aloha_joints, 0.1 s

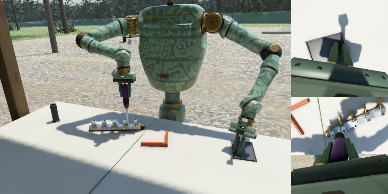R joints 80 41 -101 123 98 -95 102, 342 -147 215, 1 0 -100, 21 -98 0, 33. L joints 13 67 -58 89 59 -23 17, 361 428 21, 43 -15 -89, -33 -94 0, 10. Torso joints 433. Base. Camera 1300 437 618, -84 -41 -35, -42 91 -4
[0.225, 1.176, -1.005, 1.547, 1.022, -0.401, 0.304, 0.09, 1.390, 0.713, -1.768, 2.147, 1.709, -1.651, 1.773, 0.30, 0.433, 0.000, 0.000, 0.000]

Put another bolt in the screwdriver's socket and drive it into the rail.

[0.224, 1.169, -1.007, 1.539, 1.018, -0.396, 0.302, 0.09, 1.390, 0.721, -1.768, 2.156, 1.704, -1.649, 1.773, 0.00, 0.433, 0.000, 0.000, 0.000]
